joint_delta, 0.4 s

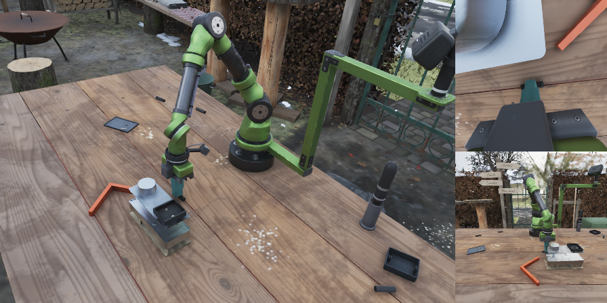R joints 31 31 45 124 -48 45 23, 336 42 27, 0 -1 -100, 7 -100 1, 0. Camera 760 763 756, -53 -63 -56, -79 60 7

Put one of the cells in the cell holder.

R502493498520501482512501
